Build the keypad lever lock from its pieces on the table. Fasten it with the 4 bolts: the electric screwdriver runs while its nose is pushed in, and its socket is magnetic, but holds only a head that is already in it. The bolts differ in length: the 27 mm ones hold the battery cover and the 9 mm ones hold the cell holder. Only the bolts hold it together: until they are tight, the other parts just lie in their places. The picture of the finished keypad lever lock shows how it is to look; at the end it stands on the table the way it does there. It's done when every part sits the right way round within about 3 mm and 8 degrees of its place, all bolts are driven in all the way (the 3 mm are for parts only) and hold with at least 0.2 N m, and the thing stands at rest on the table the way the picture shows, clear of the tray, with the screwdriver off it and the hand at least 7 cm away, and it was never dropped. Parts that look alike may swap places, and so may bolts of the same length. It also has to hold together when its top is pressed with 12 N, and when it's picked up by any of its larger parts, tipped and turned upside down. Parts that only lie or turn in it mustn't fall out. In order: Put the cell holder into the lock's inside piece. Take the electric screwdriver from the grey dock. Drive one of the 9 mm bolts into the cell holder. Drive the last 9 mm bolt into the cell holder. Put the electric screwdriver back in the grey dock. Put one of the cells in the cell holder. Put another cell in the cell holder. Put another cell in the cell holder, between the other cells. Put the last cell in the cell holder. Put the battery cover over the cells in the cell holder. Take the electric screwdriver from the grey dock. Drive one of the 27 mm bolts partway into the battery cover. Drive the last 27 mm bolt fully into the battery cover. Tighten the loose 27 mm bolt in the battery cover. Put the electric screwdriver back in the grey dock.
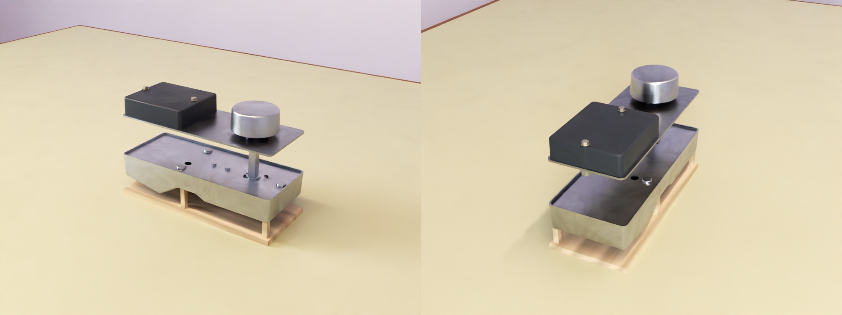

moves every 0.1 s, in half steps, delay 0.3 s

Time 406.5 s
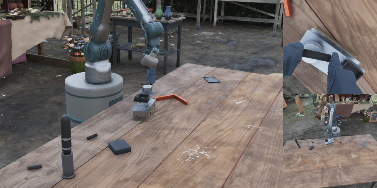C520 R512634656499600502504502400046e459517713

R477520430496528500500
R485532458496518501500
R492536483
R500526500
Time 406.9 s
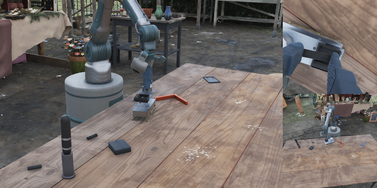C520 R507636638500600500479500402046e461520704

hold
hold
R499498502
R499498502
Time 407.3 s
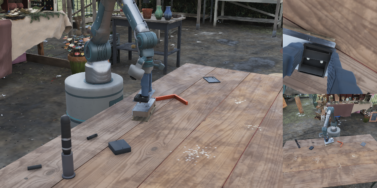C520 R506642636499600499476499403046e462522701

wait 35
R499500504501500498500
R500502506
R498504507502500500500
R499504504
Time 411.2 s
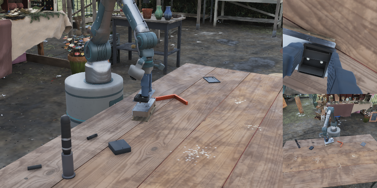C520 R506642636500600499476499403046e462522700

hold
hold
hold
hold
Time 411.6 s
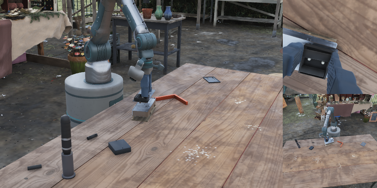C520 R506643636500600500476500403046e462522700

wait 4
R499498502
R498500500
hold
R500500500
R500498502496500501500
R499498502494500501500
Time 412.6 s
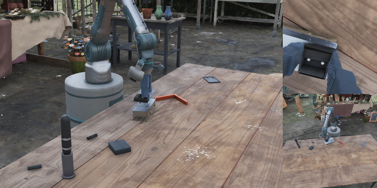C520 R505644636500600500476500403046e463522700

R499498502490500502500
R499498502490500502500
R501498502490500503500
R498498501492500502500
